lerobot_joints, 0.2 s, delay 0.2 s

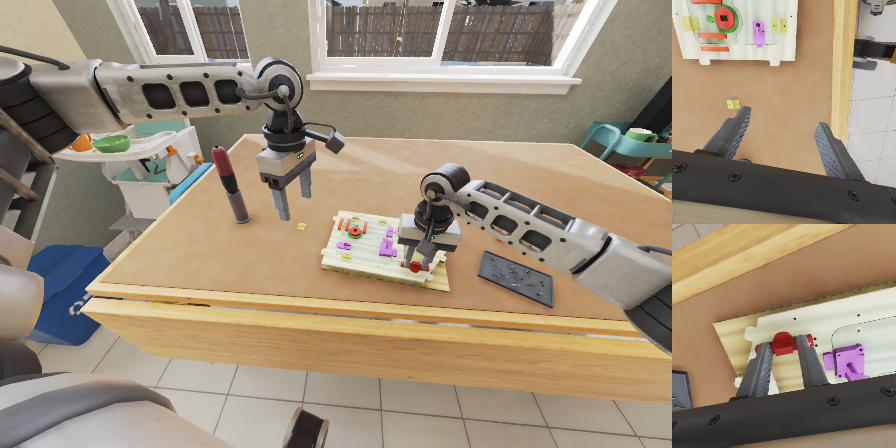R joints 73 14 -79 77 -108 93 -127, 489 -38 43, 0 -1 -100, -13 99 -1, 28. L joints 108 51 -102 103 -79 90 -44, 440 230 183, 0 0 -100, -100 9 0, 72. Torso joints 337. Base. Head 20 42. Camera 119 28 457, 70 25 -67, 34 -94 0
{"right_j1.pos": 72.6, "right_j2.pos": 14.4, "right_j3.pos": -79.1, "right_j4.pos": 76.7, "right_j5.pos": -107.9, "right_j6.pos": 92.7, "right_j7.pos": -126.8, "right_grip.pos": 26, "left_j1.pos": 108.0, "left_j2.pos": 51.0, "left_j3.pos": -102.0, "left_j4.pos": 103.2, "left_j5.pos": -78.6, "left_j6.pos": 89.7, "left_j7.pos": -44.2, "left_grip.pos": 66, "t1.pos": 337.0, "forward.pos": 0.0, "left.pos": 0.0, "turn_left.pos": 0.0, "pan.pos": 19.6, "tilt.pos": 41.9}

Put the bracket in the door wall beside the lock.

{"right_j1.pos": 73.6, "right_j2.pos": 14.4, "right_j3.pos": -78.6, "right_j4.pos": 77.2, "right_j5.pos": -107.1, "right_j6.pos": 93.7, "right_j7.pos": -126.4, "right_grip.pos": 29, "left_j1.pos": 107.3, "left_j2.pos": 50.8, "left_j3.pos": -102.4, "left_j4.pos": 102.1, "left_j5.pos": -79.1, "left_j6.pos": 89.0, "left_j7.pos": -40.3, "left_grip.pos": 66, "t1.pos": 337.0, "forward.pos": 0.0, "left.pos": 0.1, "turn_left.pos": 0.0, "pan.pos": 19.6, "tilt.pos": 41.9}
